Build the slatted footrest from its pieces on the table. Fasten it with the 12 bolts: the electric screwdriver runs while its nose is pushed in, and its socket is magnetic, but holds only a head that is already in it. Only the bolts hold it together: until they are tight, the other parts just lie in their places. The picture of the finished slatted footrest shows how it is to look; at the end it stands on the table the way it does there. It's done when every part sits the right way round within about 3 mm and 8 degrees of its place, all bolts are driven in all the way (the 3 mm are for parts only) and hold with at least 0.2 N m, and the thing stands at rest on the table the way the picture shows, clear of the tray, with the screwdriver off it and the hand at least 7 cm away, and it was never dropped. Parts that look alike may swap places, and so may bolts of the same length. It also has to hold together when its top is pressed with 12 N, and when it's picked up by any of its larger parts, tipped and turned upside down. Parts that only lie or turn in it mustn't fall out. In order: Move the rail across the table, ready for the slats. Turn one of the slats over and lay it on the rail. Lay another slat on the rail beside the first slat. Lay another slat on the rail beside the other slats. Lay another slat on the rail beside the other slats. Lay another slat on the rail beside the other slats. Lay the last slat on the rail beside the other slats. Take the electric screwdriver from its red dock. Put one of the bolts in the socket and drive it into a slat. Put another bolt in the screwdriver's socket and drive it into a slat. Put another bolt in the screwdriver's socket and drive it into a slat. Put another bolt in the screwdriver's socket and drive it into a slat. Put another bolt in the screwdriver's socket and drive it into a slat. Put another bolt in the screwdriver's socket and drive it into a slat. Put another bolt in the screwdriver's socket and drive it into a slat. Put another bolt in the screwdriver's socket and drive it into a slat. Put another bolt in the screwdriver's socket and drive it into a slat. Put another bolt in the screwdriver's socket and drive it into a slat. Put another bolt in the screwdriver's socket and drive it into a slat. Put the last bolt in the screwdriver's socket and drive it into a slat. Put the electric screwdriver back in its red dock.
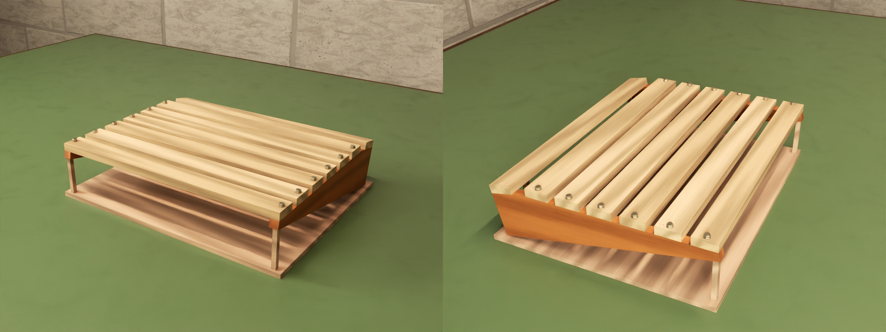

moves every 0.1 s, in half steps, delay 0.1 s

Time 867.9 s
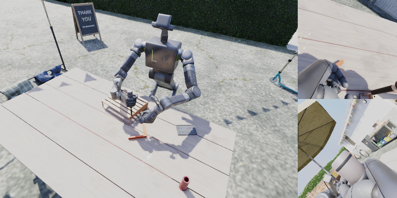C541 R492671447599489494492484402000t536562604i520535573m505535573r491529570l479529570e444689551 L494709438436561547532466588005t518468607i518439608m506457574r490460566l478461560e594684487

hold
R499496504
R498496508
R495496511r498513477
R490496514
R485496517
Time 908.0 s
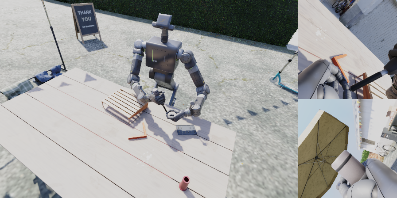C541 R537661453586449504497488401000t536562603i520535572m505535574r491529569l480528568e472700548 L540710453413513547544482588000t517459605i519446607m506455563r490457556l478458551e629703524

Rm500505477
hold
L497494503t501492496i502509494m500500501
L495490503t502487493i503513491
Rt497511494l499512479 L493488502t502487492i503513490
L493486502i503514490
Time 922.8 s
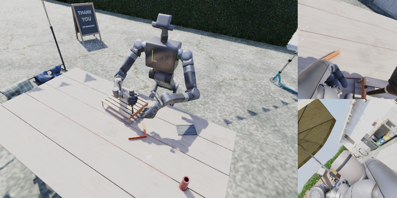C541 R493678459599491494493484402000t536563603i520535572m505535574r491529569l480528568e441697563 L495709449437561547533466588004t517467606i518439608m506457574r490460566l479461560e596692494

hold
R500508502
hold
R500508502
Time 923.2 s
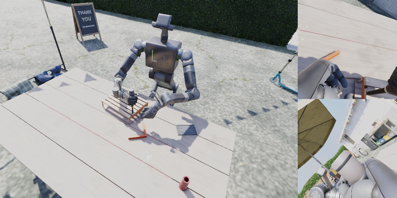C541 R493678459599491494493484402000t536563603i520535572m505535574r491529569l480528568e441697563 L495709449437561548533466588004t517467606i518439608m506457574r490460566l479461560e596692494

Rl498511480
R500508502
hold
hold
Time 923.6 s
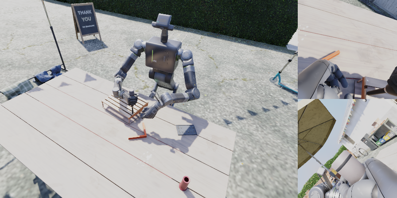C541 R493678459599491494493484402000t536563603i520535572m505535574r491529569l480528568e441697563 L495709449437561548533466588004t517467606i518439608m506457574r490460566l479461560e596692493

R500508502r498513480
hold
hold
R500508502
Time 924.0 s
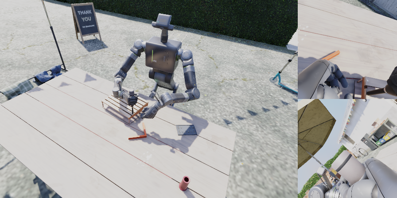C541 R493678459599491494493484402000t536563603i520535572m505535574r491529569l480528568e441697563 L495709449437561548533466588004t517467606i518439608m506457574r490460566l479461560e596692494

hold
hold
R500508502
hold
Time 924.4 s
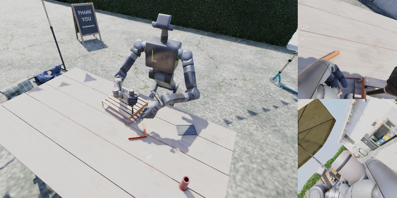C541 R493678459599491494493484402000t536563603i520535572m505535574r491529569l480528568e442697563 L495709449437561548533466588004t517467606i518439608m506457574r490460566l479461560e596692494

hold
R500508502l499512480
hold
Rm499505477
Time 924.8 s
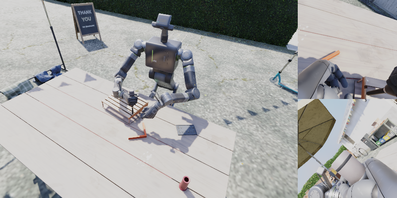C541 R493679459599491494493484402000t536563603i520535572m505535574r491529569l480528568e442697563 L495709449437561548533466588004t517467606i518439608m506457574r490460566l479461560e596692494

R500508502
hold
hold
R499508504
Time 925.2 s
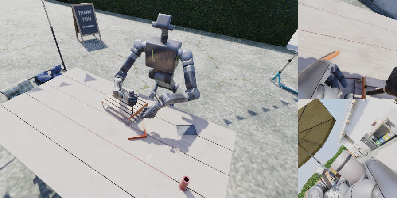C541 R493679459599491494493484402000t536563603i520535572m505535574r491529569l480528568e442697563 L495709449437561548533466588004t517467606i518439608m506457574r490460566l479461560e596692493

Ri501511483
R498508501m500506477
hold
Rl498511480
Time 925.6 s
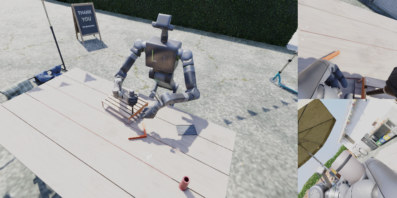C541 R493679459599491494493484402000t536563603i519535572m505535574r491529569l480528568e442697563 L495709449437561548533466588004t517467606i518439608m506457574r490460566l479461560e596692493

Rr499514481
hold
hold
hold
